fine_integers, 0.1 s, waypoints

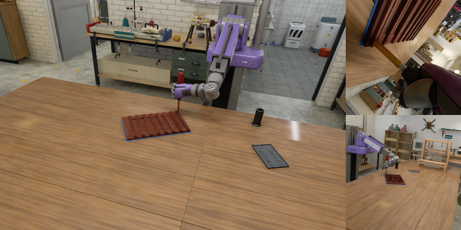R 491 -237 124, -77 -62 -12, 63 -74 -21, 0, tips 35 65 102, 19 34 77, 5 29 74, -9 26 68, -20 28 66. Base. Camera 1623 38 663, -83 -20 -52, -27 96 5
49071,-23690,12387,19329,9296,-18565,0,3501,6520,10240,1887,3368,7685,516,2895,7400,-873,2628,6843,-2015,2770,6646,0,0,0

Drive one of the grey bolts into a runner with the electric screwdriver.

49065,-23645,12252,19240,9254,-18676,0,3347,6732,10073,1923,3313,7586,513,2893,7386,-892,2639,6725,-1767,2877,5251,-14,-25,0
